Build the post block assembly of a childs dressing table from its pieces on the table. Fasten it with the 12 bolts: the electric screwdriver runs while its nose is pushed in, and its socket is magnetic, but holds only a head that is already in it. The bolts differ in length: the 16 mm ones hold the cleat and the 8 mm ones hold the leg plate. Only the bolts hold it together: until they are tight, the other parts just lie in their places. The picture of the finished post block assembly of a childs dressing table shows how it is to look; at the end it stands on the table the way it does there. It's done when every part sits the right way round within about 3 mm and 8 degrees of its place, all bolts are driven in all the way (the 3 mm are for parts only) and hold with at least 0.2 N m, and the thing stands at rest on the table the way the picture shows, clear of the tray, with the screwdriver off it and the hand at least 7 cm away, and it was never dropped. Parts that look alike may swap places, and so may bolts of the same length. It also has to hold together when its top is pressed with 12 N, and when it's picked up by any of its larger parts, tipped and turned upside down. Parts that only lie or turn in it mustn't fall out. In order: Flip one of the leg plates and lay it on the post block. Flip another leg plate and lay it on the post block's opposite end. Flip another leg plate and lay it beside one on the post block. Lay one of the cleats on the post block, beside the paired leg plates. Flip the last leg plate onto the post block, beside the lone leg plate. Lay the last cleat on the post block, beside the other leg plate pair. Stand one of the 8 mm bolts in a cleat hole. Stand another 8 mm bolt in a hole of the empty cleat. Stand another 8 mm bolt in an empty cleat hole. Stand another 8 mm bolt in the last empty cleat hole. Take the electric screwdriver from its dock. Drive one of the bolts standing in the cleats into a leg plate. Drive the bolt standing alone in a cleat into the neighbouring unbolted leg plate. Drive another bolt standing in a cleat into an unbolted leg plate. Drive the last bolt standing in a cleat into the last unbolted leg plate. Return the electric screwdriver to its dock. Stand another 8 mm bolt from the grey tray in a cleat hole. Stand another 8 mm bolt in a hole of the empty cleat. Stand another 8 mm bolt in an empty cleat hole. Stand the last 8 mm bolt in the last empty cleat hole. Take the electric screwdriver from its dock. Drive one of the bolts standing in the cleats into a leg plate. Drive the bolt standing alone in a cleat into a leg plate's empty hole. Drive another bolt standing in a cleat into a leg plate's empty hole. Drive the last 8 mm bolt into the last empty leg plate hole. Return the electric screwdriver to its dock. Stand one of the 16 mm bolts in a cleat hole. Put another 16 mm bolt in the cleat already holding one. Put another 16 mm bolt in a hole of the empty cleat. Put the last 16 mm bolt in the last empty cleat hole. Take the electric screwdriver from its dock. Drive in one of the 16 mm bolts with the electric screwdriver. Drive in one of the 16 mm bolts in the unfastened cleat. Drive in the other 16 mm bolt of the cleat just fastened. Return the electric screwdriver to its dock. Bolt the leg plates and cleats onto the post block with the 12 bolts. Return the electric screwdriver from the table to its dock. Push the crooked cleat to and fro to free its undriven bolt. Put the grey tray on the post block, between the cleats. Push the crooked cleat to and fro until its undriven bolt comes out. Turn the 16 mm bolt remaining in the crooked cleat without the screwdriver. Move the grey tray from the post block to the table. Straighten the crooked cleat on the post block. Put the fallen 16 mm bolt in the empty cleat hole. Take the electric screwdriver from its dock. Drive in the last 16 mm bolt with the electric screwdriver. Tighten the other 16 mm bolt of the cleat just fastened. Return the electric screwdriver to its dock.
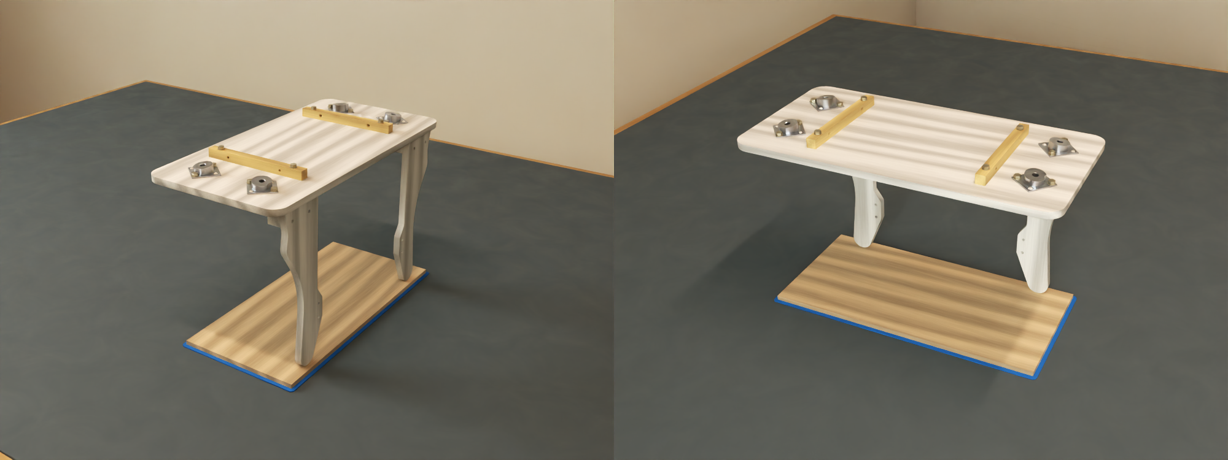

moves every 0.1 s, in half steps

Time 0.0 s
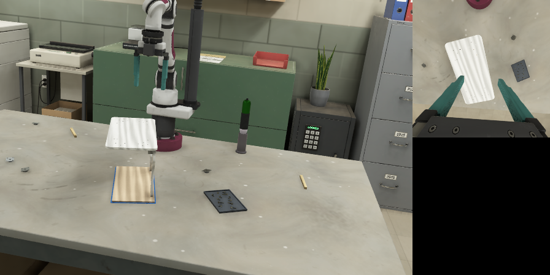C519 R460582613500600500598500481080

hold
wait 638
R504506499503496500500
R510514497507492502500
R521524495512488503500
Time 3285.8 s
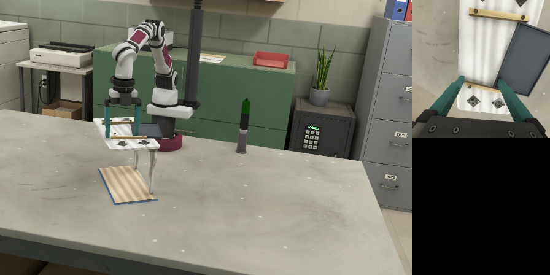C519 R443617588500600501591500541079

R504500492
R502500496
hold
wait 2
R500500500500500500480
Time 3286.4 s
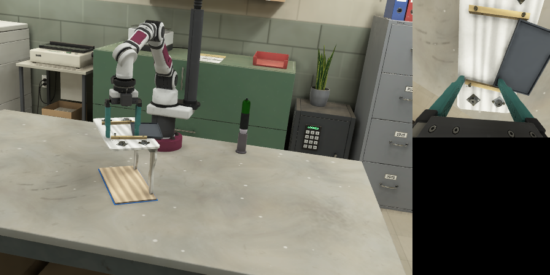C519 R443617587500600501591500541079

hold
hold
hold
hold
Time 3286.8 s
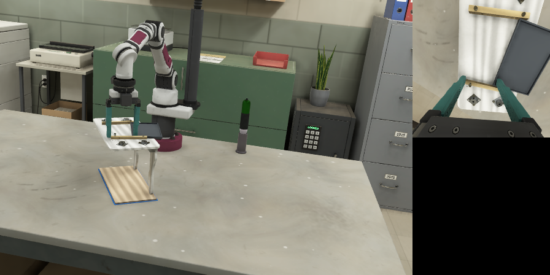C519 R443617587500600500592500540073

hold
hold
hold
hold
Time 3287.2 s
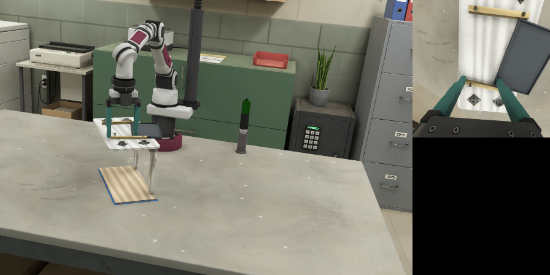C519 R443617587500600500592500540072

hold
hold
hold
hold
hold
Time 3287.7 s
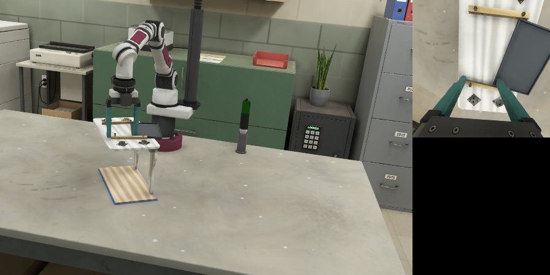C519 R443617587500600500592500540072

hold
hold
hold
hold
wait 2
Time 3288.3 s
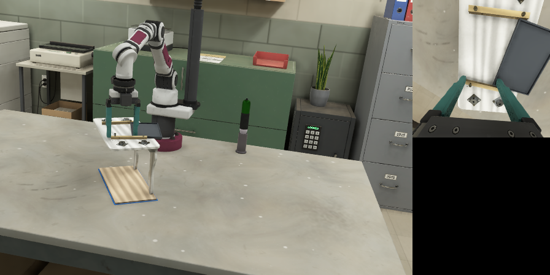C519 R443617587500600500592500540072

hold
hold
hold
hold
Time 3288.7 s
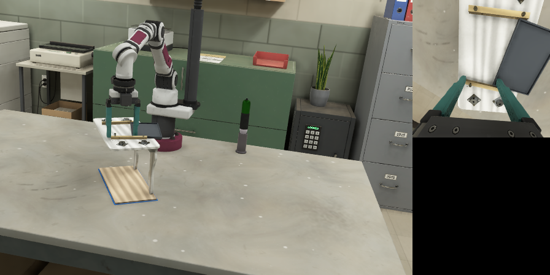C519 R443617587500600500592500540072

hold
hold
hold
hold
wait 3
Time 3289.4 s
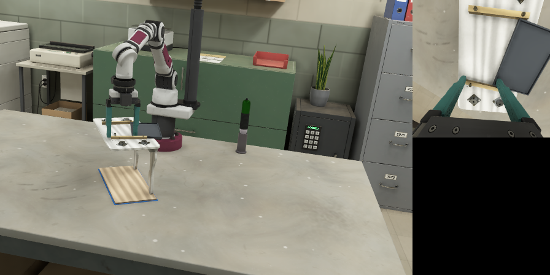C519 R443617587500600500592500540072

hold
hold
hold
hold
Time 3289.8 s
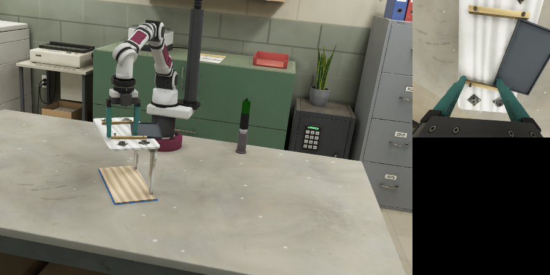C519 R443617587500600500592500540072

hold
hold
hold
hold
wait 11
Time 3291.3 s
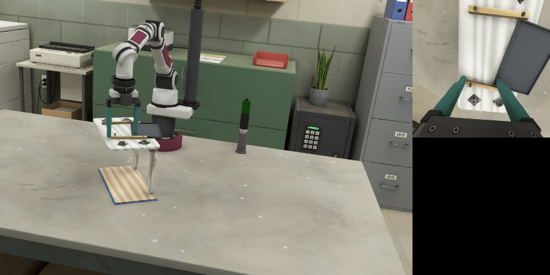C519 R443617587500600500592500540071

hold
hold
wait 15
R503500500500498500514
hold
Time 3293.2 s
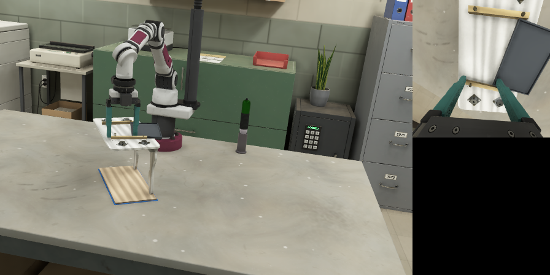C519 R443617587500600501592500539071

hold
hold
R500496500500498500500
R500488500
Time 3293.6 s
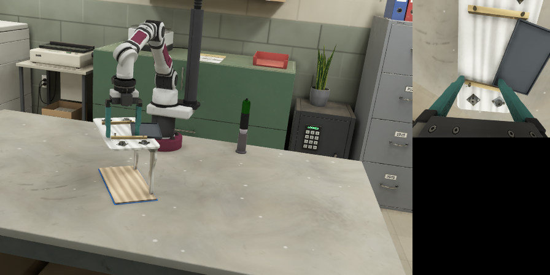C519 R443617587500600501592500540080

R500480500
R498478501
R497484500500480500500
R499492498500440500500
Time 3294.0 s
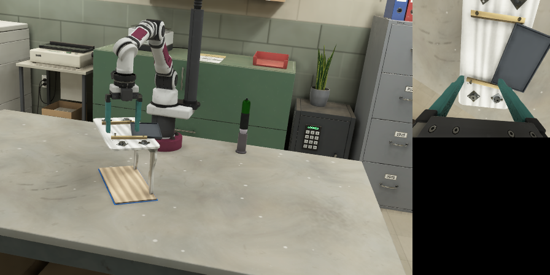C519 R443613587500600500589500545080

R502498499500406500500
R500500500500392500500
R500500500500392500500
R500500500500392500500
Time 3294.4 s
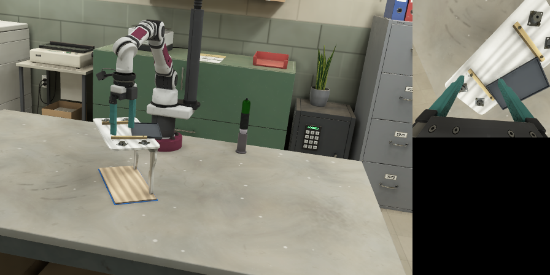C519 R443613587500600501537499593080

R500500500500392500500
R500500500500392500500
R499500488500410500500
R497498470500452500500
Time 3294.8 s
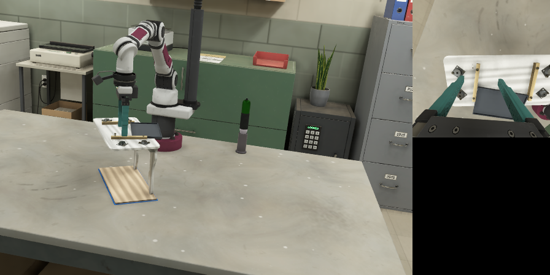C519 R443613586499600501464499593080

R495498454500486500500
R495500446
R497500455
R499500476
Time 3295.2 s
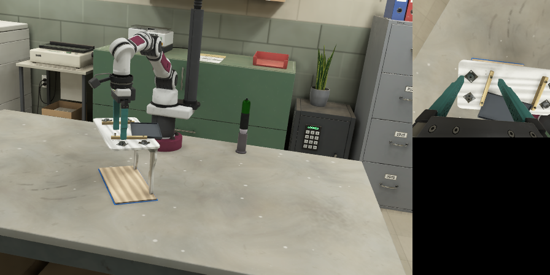C519 R443612577499600502458498591080

R501506492
R502514499
R500520500
R500520500
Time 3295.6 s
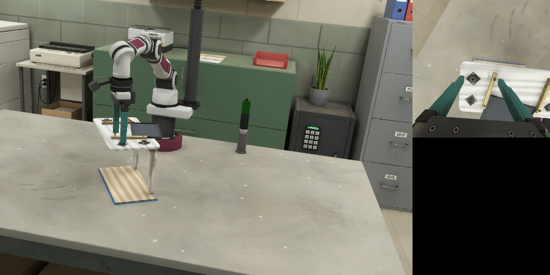C519 R443614576499600501459498591080

R499516498
R499512498
R500508500
hold
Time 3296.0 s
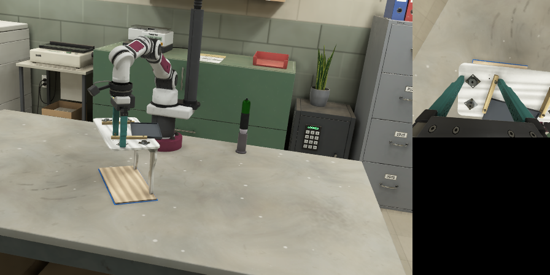C519 R443618576499600501459499591080

hold
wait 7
R500500500500500500492
hold
hold
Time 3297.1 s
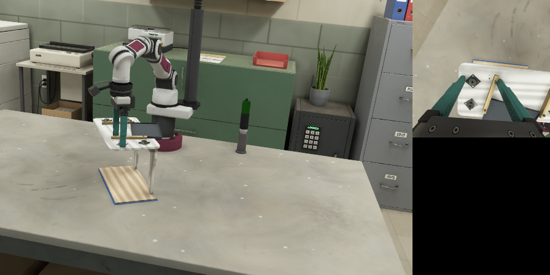C519 R443618576499600501459499591075

hold
R500500500500500500480
R500500497
R500500500
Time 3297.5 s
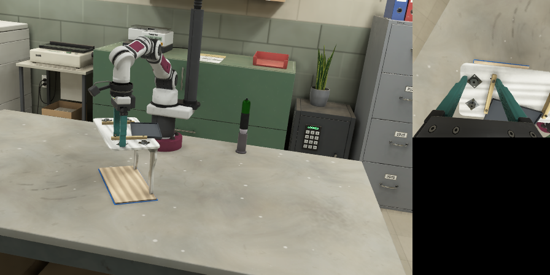C519 R443618575500600500459499591065

R498500501
R500500500
hold
R502500499
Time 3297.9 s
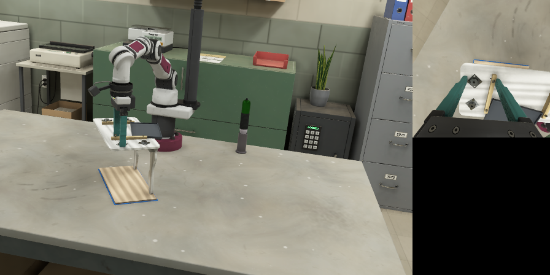C519 R443618575500600501459499591065

hold
hold
hold
hold
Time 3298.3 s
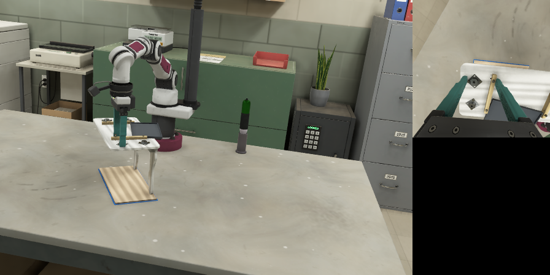C519 R443618575500600501459499591065

hold
hold
hold
hold
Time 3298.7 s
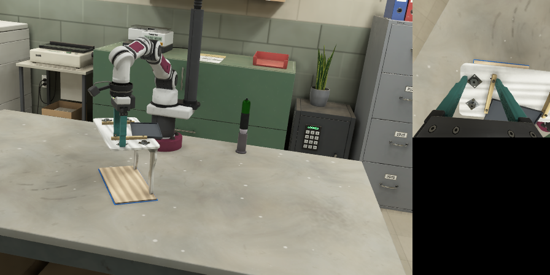C519 R443618575500600501459499591065

hold
hold
R502500499501498502514
R502500499501498502511
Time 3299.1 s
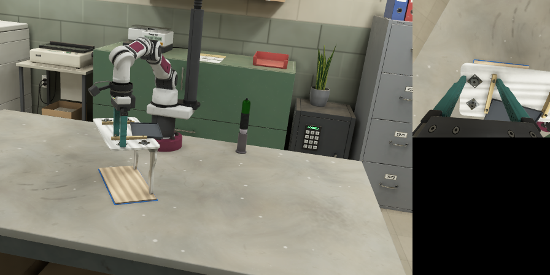C519 R443618575500600501459499591071

hold
hold
R500496500
R500486500
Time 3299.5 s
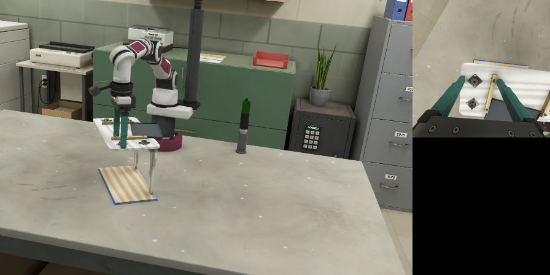C519 R443617575499600501459498591076

R499478498
R499476498
R498480504500496500500
R494490512500490500500
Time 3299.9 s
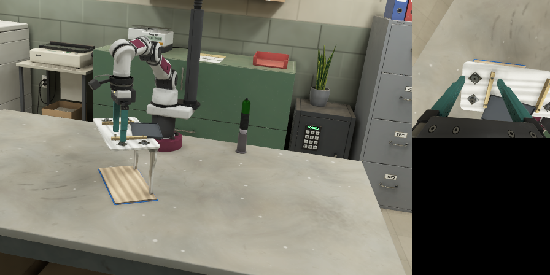C519 R443613575499600501457499590076

R492496513500488500500
R496500508500492500500
hold
hold
R500500500500500500460
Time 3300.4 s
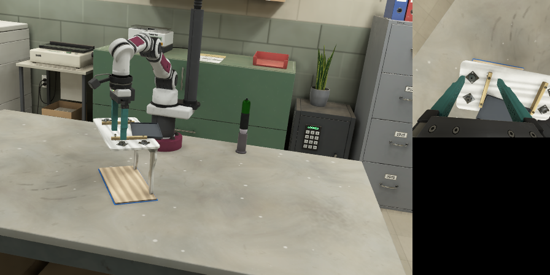C519 R442612576499600501452499588076

R500500500500500500460
R500500500500500500460
R500500500500500500460
R500500500500500500460
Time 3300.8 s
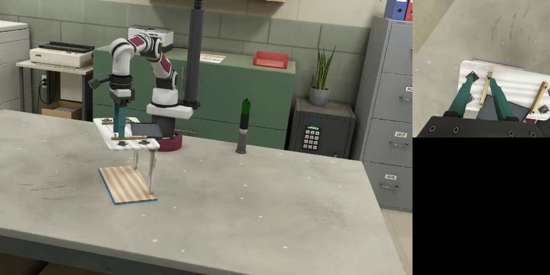C519 R442612576499600501452499588033

R500500500500500500460
hold
hold
hold
hold
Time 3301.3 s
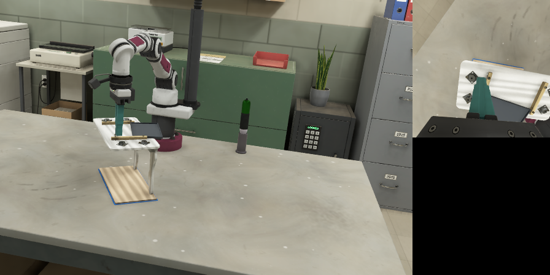C519 R442612576499600501452499588000

R498504501
R498512501
R500518500
R500518500
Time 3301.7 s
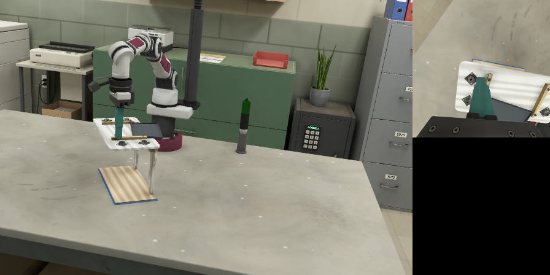C519 R442615576499600501452499588000

R501514502
R500510500
R502508499
hold
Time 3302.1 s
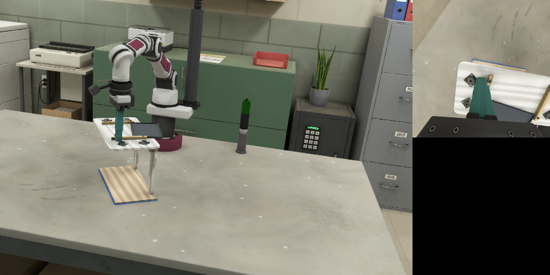C519 R442617576499600501452499588000

R500502500
hold
hold
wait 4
R500502500500500500514
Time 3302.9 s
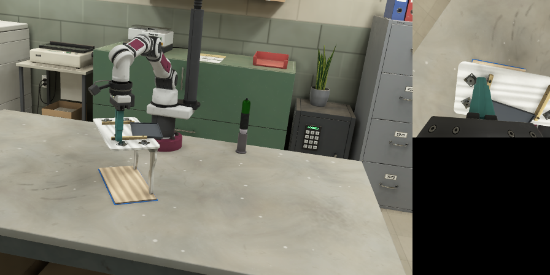C519 R442617576499600501452499588000

R500502500500500500512
hold
hold
R500502500500500500518
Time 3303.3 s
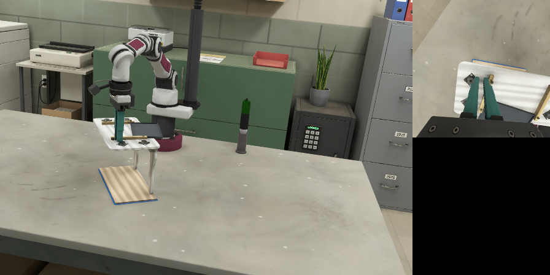C519 R442617576499600501453499588010

R498502501
hold
hold
hold
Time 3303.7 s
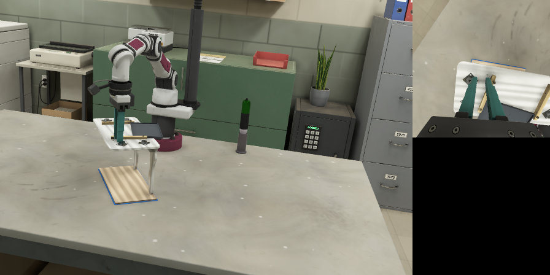C519 R442617577499600501453499588019

hold
hold
hold
hold
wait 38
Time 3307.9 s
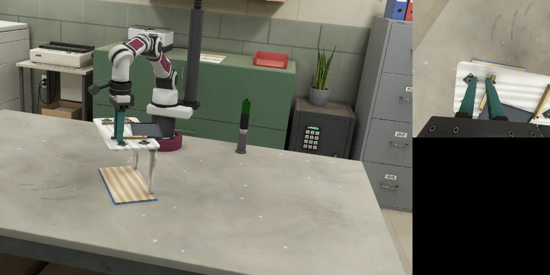C519 R442617577499600501453499588019

hold
hold
hold
hold
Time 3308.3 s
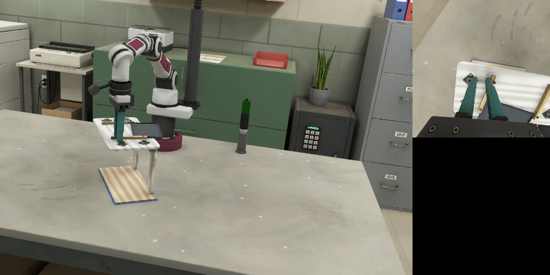C519 R442617577499600501453499588019

R499500498
hold
R498500501
hold
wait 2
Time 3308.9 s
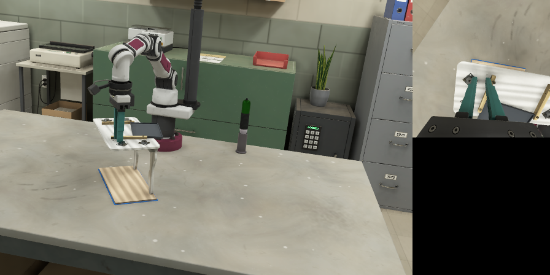C519 R442617577499600501453499588019

hold
hold
hold
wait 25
R500502500500498500490
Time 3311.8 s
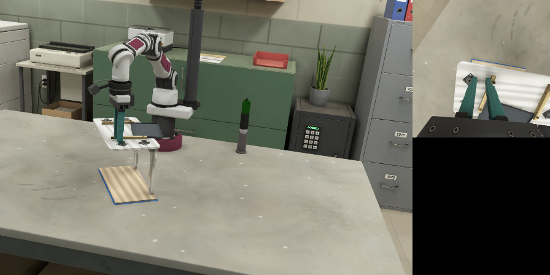C519 R442617577499600501453499588019

hold
hold
hold
R500498500
